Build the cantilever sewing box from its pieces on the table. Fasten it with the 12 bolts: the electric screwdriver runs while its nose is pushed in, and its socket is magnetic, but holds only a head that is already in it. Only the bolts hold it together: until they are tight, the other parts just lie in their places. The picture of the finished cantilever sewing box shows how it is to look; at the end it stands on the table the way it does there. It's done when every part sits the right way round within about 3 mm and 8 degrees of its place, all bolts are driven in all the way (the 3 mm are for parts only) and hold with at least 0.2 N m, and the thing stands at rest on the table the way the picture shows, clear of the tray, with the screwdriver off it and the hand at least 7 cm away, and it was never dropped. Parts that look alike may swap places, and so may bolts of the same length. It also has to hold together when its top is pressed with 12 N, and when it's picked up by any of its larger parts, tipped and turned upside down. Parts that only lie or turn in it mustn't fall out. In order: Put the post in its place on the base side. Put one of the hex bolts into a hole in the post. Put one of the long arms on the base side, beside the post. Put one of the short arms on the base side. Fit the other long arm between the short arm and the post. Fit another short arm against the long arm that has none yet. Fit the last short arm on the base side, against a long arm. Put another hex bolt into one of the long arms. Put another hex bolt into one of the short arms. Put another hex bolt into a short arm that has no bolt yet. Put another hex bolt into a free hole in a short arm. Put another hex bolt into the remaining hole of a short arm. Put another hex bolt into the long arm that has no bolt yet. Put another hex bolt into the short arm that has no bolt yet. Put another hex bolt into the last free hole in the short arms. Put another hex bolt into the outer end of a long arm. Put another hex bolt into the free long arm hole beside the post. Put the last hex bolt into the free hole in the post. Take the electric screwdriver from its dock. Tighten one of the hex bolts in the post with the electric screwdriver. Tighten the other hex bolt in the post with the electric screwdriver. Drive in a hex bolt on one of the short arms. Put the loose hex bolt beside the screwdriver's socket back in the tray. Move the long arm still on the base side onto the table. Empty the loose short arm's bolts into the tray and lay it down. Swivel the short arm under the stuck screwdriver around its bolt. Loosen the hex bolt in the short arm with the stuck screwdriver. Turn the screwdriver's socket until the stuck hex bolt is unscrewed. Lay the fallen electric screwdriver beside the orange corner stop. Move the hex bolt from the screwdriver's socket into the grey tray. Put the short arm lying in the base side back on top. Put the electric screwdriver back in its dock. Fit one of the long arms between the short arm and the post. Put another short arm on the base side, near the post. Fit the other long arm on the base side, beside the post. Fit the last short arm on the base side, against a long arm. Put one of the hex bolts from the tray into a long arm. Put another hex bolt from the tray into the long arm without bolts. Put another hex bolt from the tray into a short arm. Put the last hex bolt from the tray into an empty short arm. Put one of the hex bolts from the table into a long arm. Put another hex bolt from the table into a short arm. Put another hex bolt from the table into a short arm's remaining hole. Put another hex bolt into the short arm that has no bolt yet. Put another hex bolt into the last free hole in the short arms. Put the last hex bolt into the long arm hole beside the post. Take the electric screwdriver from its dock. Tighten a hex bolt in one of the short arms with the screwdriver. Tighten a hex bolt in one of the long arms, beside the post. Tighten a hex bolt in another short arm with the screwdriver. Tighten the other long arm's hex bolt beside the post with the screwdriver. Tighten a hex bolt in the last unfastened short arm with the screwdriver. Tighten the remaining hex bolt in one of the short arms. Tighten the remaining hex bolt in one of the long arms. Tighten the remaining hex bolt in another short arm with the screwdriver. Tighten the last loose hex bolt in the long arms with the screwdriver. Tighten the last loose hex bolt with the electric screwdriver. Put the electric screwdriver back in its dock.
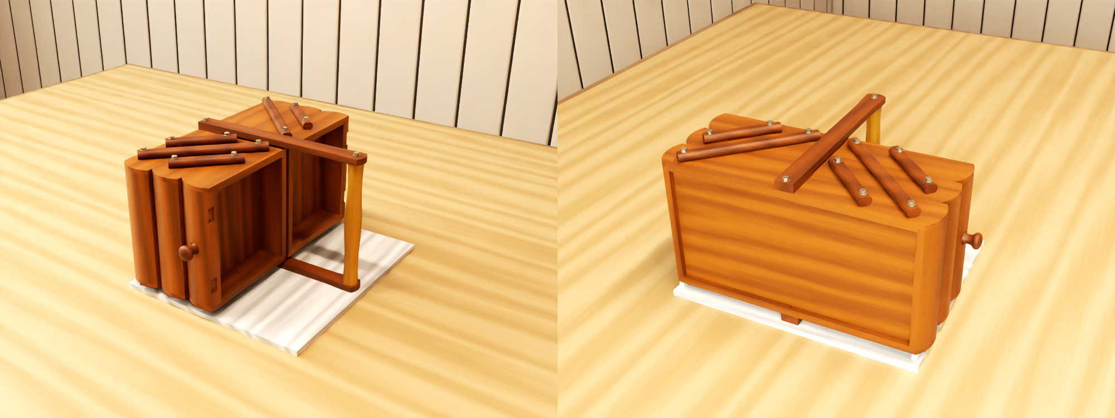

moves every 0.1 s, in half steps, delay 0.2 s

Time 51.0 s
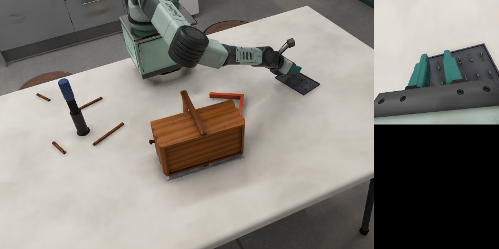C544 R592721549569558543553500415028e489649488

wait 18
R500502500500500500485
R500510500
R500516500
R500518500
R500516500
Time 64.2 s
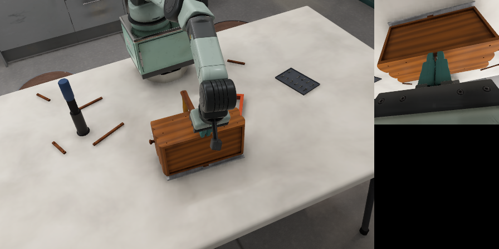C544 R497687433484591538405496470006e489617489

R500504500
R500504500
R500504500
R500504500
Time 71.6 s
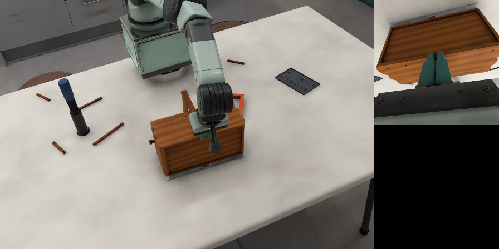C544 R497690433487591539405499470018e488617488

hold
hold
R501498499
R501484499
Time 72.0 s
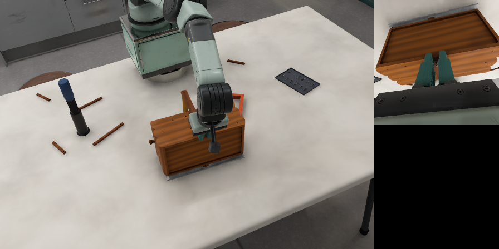C544 R497690433487591539405498470013e489617488

R499470501500498500500
R478458512499484499500
R452458525494466497533
R431464537490452495500
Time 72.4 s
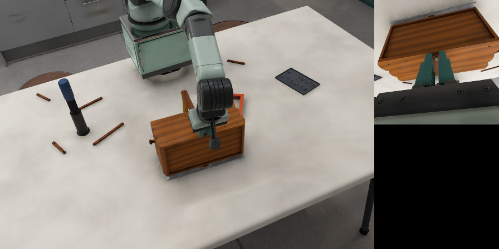C544 R495684434485592537406499466013e489611490

R422478545492444494500
R415488549490440493500
R418494550492440491500
R418498550493440493500
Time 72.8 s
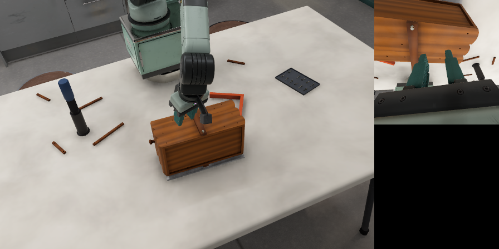C544 R478679443478595523427499432046e490586503

R416502548495440491500
R419504548495440489500
R419508548496442487500
R419520545498442489500
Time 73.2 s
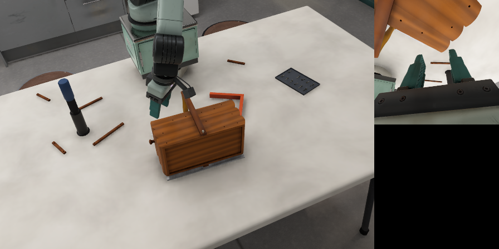C544 R460679454478597507465499406046e480570512

R424532538499442490500
R425546531500444489500
R428556523502448490500
R433560525503450492500
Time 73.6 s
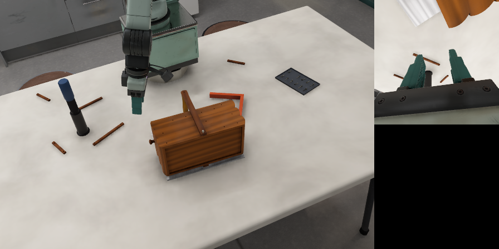C544 R443686462486599498509499400046e463564513

R434562532505452490500
R436560543505454490500
R440558550503456492500
R446556553504458493500
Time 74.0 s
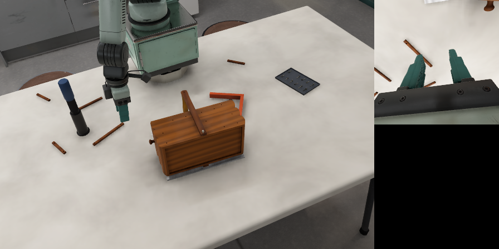C544 R428700469493600497544500410046e443569507

R453550552504460493500
R462542544503468494500
R469534537504474496500
R482528522503484497500
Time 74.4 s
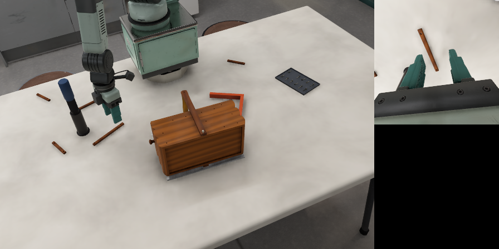C544 R417711480499600499568500427046e425575505

R493522510
R497512503
R500504500501500501500
hold
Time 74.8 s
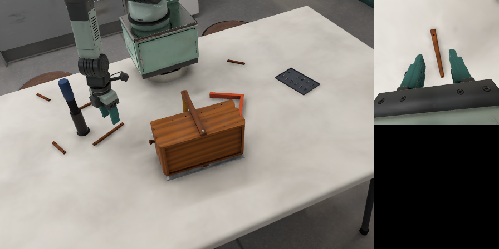C544 R415716483500600500573500432046e421578504

R500500500
hold
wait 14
R496504496494500505500
R492510491487500512478
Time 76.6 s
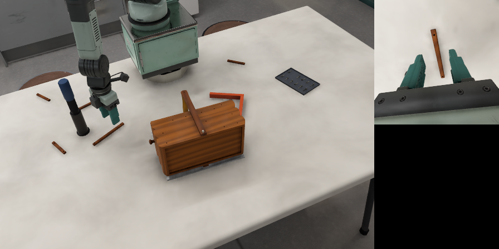C544 R415716483500600501573500432046e421578504

R486520485477500522500
R480526478466500531500
R477524475463498534500
R478522477465498533500
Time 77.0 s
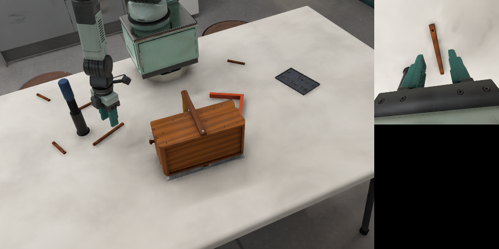C544 R413719480488598487573500432029e433582497

R482522481472500526500
R486526488481500518500
R493526496490500510500
R499520499496500504500
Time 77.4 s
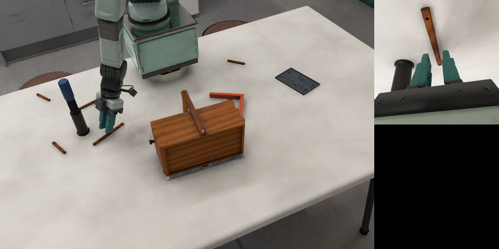C544 R408724476469589466574500433024e446594487

R501514499
R500508500
R500504500
hold
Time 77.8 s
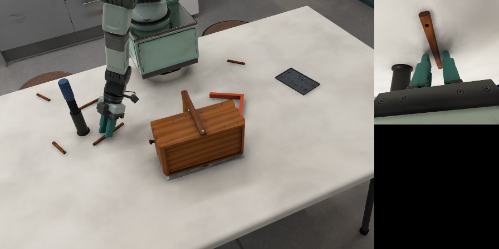C544 R408728476466587463574500433024e447599485

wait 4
R500502500
R500504500500500500495
hold
hold
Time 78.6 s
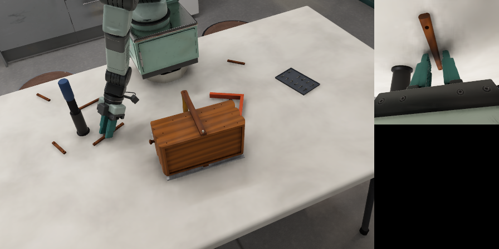C544 R408728476466586463574500433022e448599485

hold
R500504500500500500497
hold
R500504500500500500495
hold
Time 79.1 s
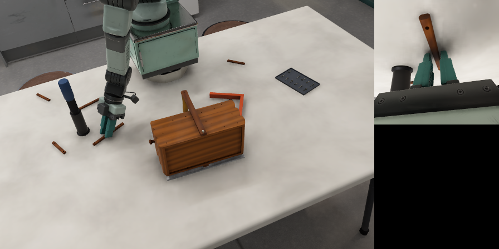C544 R408728476466586463574500433017e448599485

R499504499500500500487
hold
hold
hold
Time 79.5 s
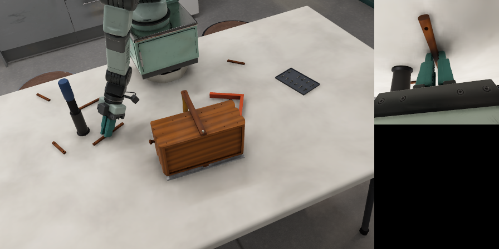C544 R408728476466587463574500433011e448599485

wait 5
Re484500501
hold
hold
hold
hold
